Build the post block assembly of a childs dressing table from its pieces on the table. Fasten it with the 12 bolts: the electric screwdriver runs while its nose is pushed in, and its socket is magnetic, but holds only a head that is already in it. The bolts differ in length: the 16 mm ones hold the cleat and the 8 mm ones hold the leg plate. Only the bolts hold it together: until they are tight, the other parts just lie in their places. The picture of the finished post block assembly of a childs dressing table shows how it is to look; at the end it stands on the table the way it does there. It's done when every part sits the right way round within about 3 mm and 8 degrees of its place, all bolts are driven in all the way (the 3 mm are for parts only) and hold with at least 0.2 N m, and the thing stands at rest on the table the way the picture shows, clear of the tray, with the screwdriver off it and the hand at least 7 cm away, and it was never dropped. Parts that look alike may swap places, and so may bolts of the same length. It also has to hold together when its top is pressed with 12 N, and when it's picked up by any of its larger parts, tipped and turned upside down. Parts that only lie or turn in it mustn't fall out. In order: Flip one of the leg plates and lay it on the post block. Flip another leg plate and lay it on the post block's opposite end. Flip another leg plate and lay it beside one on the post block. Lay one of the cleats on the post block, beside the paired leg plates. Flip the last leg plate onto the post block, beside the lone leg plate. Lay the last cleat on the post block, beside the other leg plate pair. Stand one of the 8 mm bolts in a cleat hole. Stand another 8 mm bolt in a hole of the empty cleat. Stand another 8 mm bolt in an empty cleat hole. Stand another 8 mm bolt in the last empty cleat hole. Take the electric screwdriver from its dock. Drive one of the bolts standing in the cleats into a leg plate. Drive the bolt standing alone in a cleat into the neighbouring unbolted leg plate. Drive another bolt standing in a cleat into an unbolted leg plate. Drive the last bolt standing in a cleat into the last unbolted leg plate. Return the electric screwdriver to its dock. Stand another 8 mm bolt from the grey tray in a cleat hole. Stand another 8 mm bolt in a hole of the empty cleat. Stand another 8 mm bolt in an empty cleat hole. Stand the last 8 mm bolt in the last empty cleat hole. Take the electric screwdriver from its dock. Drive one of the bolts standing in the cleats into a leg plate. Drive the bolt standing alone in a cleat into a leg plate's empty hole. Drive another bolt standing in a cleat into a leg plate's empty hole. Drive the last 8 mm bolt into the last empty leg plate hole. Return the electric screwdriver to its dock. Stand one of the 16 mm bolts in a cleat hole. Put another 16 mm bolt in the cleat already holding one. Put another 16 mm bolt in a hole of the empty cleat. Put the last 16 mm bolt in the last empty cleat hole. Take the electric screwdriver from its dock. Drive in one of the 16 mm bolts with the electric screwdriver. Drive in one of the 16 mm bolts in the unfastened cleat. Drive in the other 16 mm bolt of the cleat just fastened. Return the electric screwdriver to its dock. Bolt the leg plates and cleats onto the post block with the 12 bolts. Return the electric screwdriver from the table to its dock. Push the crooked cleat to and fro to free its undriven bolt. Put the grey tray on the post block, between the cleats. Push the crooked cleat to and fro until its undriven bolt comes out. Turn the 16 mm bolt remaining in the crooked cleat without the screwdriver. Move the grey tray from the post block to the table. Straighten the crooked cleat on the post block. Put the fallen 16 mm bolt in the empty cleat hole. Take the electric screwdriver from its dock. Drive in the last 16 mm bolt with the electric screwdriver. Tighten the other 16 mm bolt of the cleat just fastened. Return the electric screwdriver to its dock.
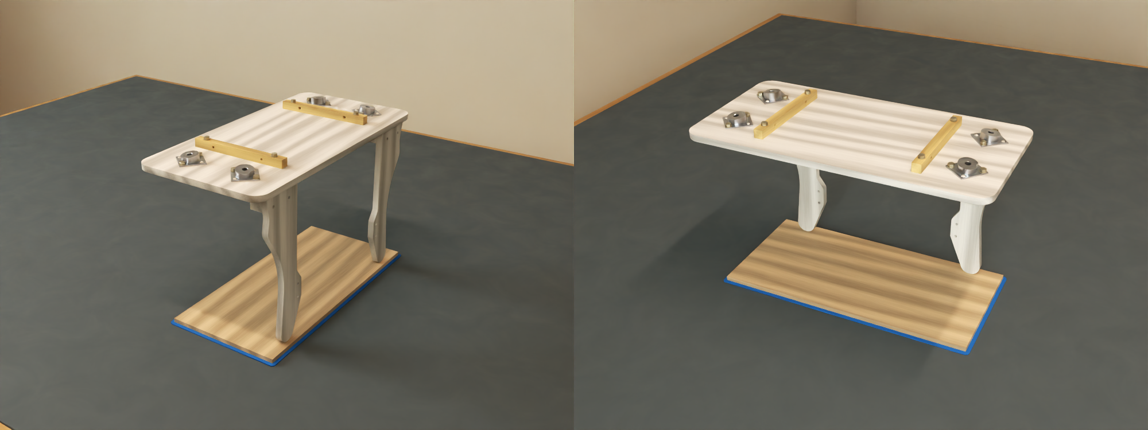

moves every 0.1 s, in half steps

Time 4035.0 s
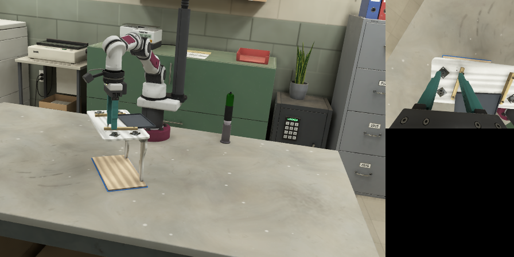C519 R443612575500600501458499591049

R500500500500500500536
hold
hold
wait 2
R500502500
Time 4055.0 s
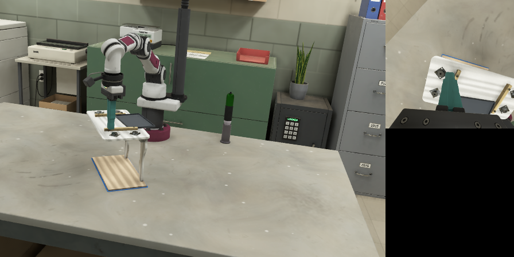C519 R442614576499600501442499582000

R497512500
R498510501
R500506500
hold
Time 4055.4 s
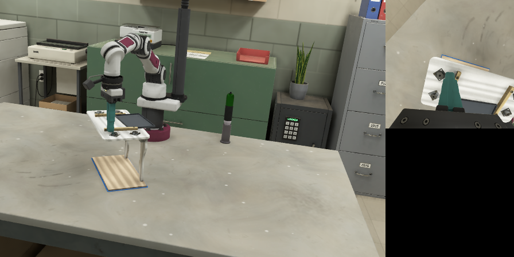C519 R442617576499600501442499582000

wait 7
R500500500500500500528
R498500501
hold
hold
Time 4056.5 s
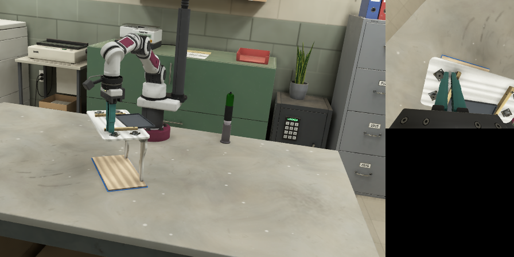C519 R442617576499600501442499582006

hold
hold
hold
hold
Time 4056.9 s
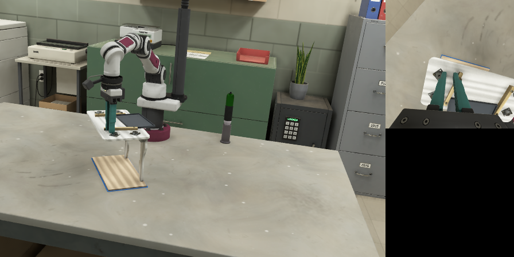C519 R442617576499600501444499583016

hold
hold
hold
hold
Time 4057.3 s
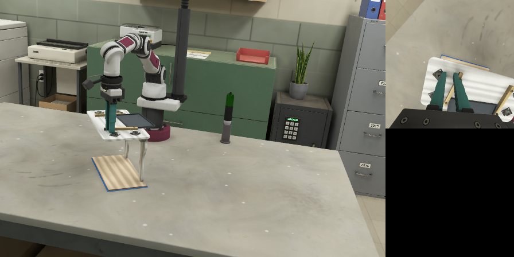C519 R442617576500600501444499583017

hold
hold
hold
hold
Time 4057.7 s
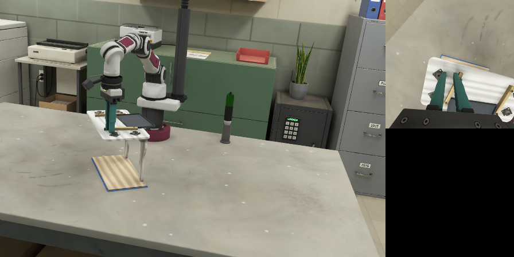C519 R442617576500600501444499583017

hold
hold
hold
hold
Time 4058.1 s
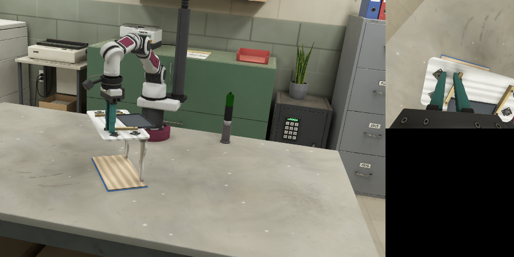C519 R442617576500600501444499583017

hold
hold
hold
hold
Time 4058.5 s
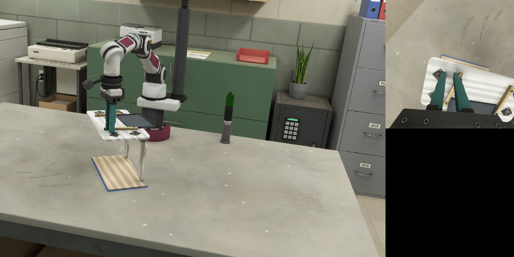C519 R442617576500600501444499583017

hold
hold
hold
hold
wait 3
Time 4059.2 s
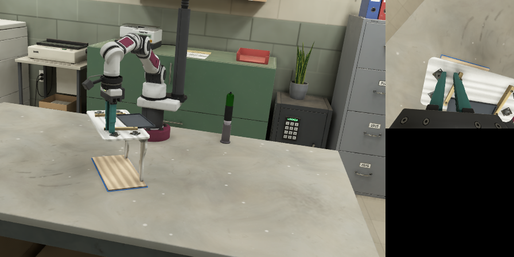C519 R442617576500600501443499582017

hold
hold
hold
hold
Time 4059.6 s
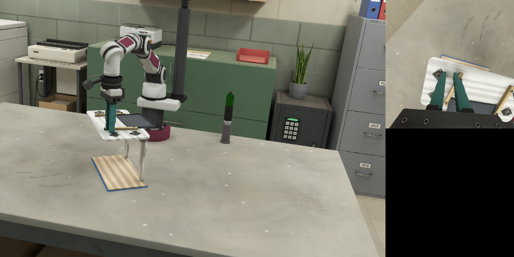C519 R442617576500600501443499582017

hold
hold
hold
hold
hold
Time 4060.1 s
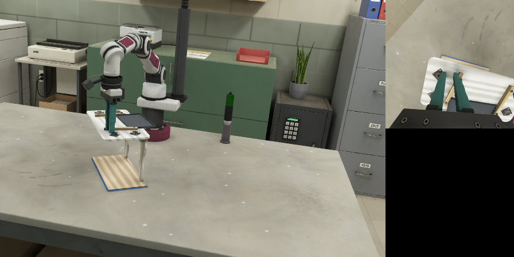C519 R442617576500600501444499583017

hold
hold
hold
hold
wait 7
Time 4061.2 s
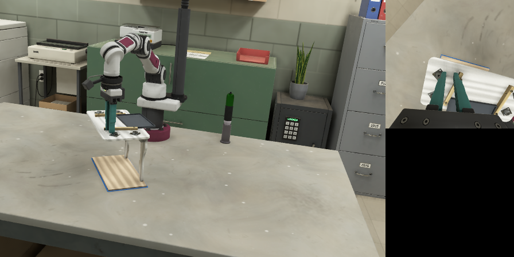C519 R442617576499600502443498582018

R500500497
R500500500
R498500501
hold
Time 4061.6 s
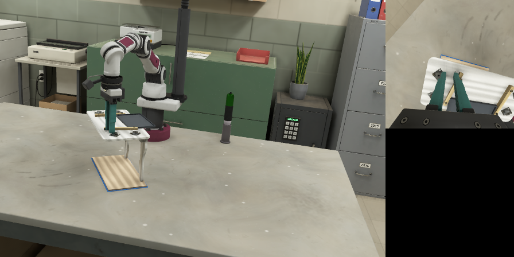C519 R442617576499600501444499583018

hold
hold
hold
hold
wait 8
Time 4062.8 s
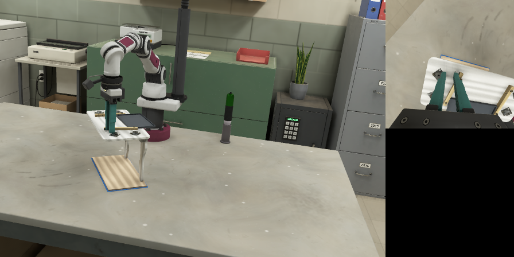C519 R442617576499600501444499583018

hold
hold
hold
hold
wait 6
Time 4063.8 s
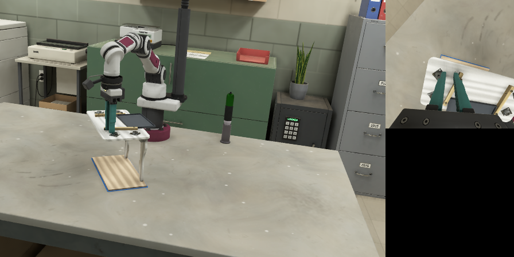C519 R442617576499600501444499583018

hold
hold
hold
hold
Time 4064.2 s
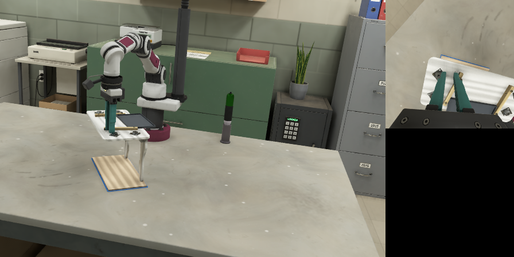C519 R442617576499600501443499582018

hold
hold
hold
hold
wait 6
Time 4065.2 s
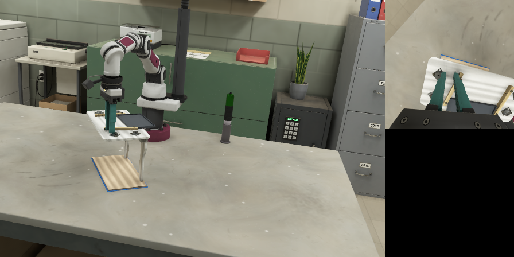C519 R442617576499600501443499582018

hold
hold
hold
hold
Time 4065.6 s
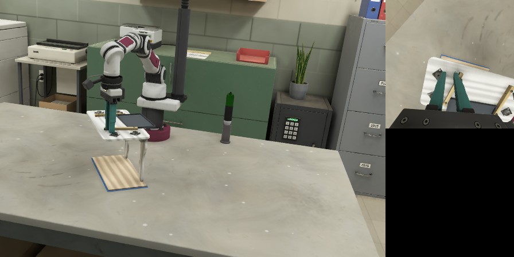C519 R442617576499600501443499582018

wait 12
R498500501500498500491
hold
hold
hold
R500498500
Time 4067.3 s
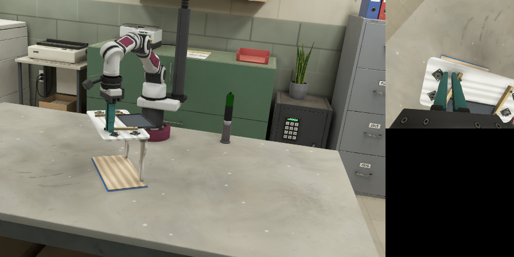C519 R441617577499600501443499582009

R500490500
R500482500
R502480499
R503482500500506500500
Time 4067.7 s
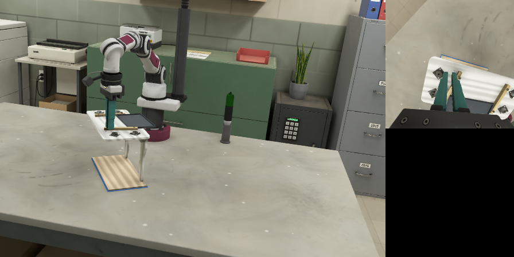C519 R441614577499600501443499582009

R500490500500522500500
R502496499500534500500
R508498494500524500500
R513498490500508500540
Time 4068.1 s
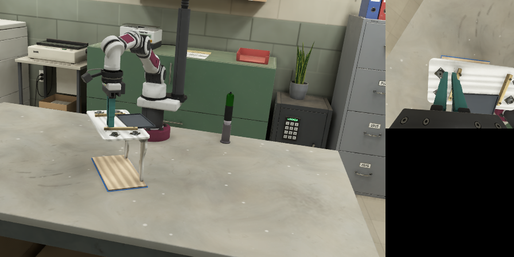C519 R442612576499600501456499590009

R510500493500500500540
R502500496500500500540
R500500500500500500540
R500500500500500500540
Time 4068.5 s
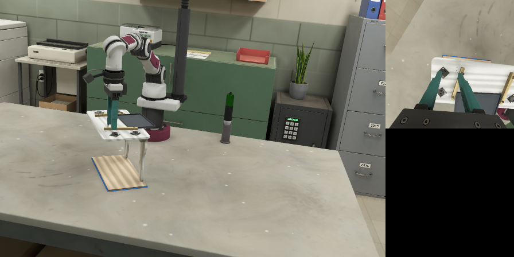C519 R443612575499600501458499591047

R500500500500500500533
hold
R500500500
hold
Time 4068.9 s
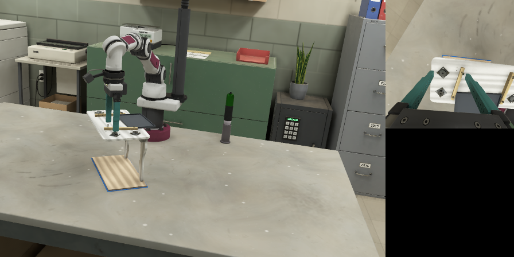C519 R443612575499600501458499591080

hold
R500504500
R500512500
R502518499
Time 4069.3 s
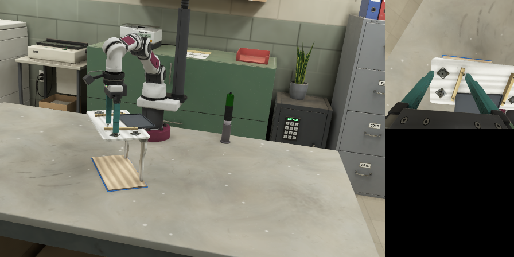C519 R443614575499600501458499591080

R502520499
R500518500
R500514500
R500508500
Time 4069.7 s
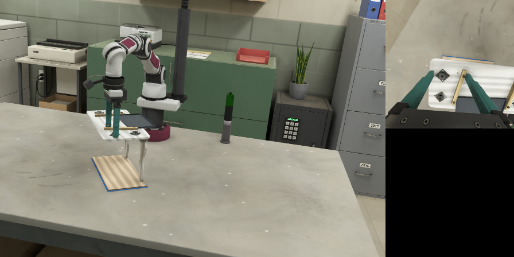C519 R443617575499600501458499591080

hold
hold
hold
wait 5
R500500500500500500492
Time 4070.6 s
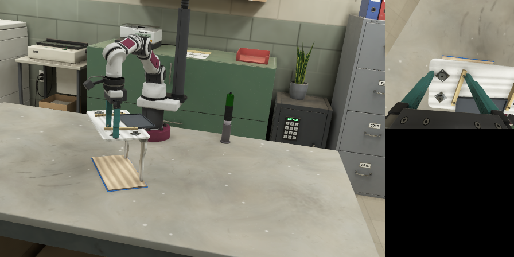C519 R443618575499600501458499591080

hold
hold
hold
R500500497500500500482
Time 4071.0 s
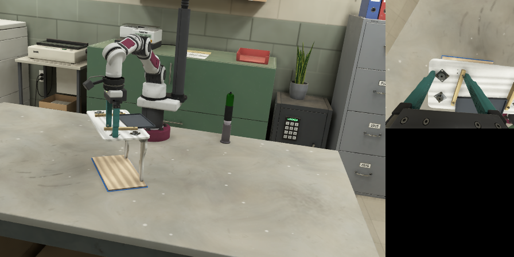C519 R443618575499600501458499591068

R502500496
R500502500
R502502499
R500500497
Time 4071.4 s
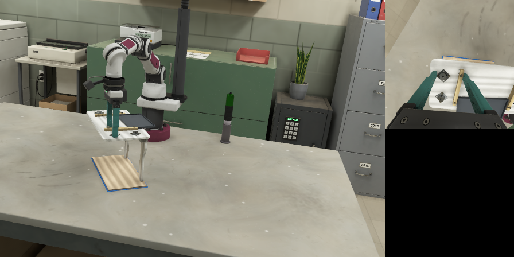C519 R444618575499600501458499591065

hold
hold
R502500496498498501500
hold
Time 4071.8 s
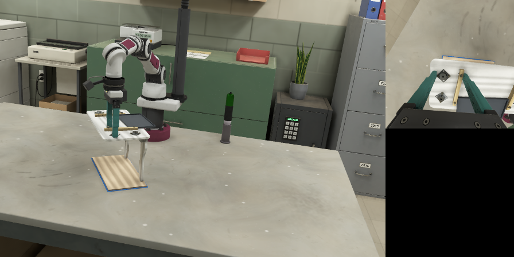C519 R444618574499600501458499591065

hold
hold
hold
hold
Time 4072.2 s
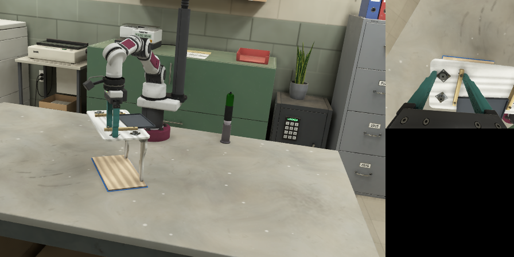C519 R444618574499600501458499591065

hold
hold
hold
hold
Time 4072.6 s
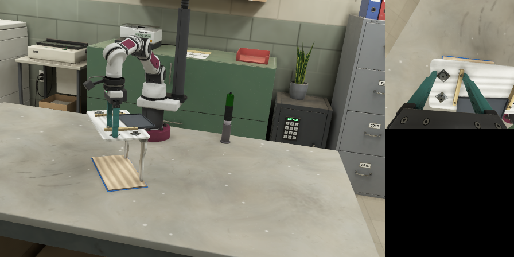C519 R444618574499600501458499591065

R502500496500498500514
R502500496500498500511
hold
hold
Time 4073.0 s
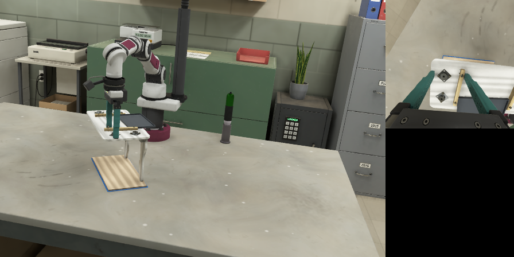C519 R444618574499600501458499591076

hold
hold
R498496501
R498486501
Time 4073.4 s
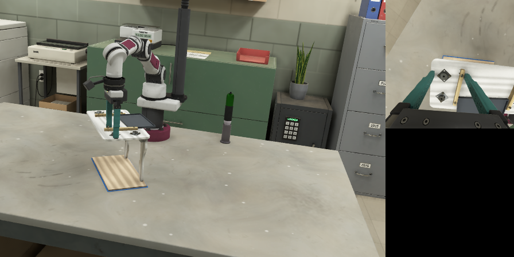C519 R444617574499600501457499590076

R500478500
R500476500
R500482500500520500500
R500490500500564500500
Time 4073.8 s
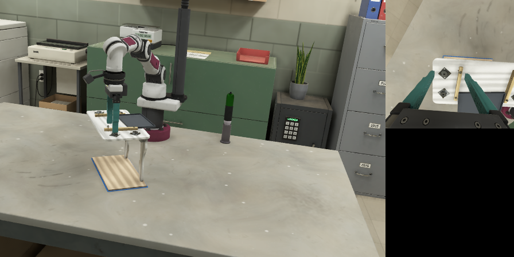C519 R444613574499600501468499595076

R500498500500598500484
R501502502500610500500
R501500502500612500500
R500500500500612500500
